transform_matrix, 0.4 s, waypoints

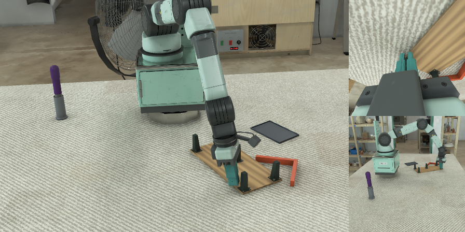R 555 164 34, 5 17 -98, -95 32 0, 7. Camera 1819 -7 840, -91 0 -42, 3 100 -4
matrix: -0.314 -0.948 0.055 0.555 -0.933 0.318 0.168 0.164 -0.177 0.001 -0.984 0.034; gripper: 0.007

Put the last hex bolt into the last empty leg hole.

matrix: -0.314 -0.948 0.055 0.556 -0.933 0.318 0.168 0.168 -0.177 0.002 -0.984 0.030; gripper: 0.008
